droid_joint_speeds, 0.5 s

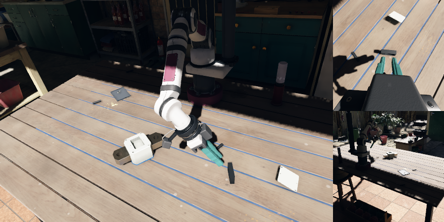R joints -17 54 73 12 77 -143, 417 251 89, -27 44 -86, 86 50 -1, 17. Camera 872 454 650, -63 -51 -59, -54 83 -14

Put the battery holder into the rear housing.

[0.18, 0.34, -0.23, 0.21, 0.31, -0.44, 0.79]
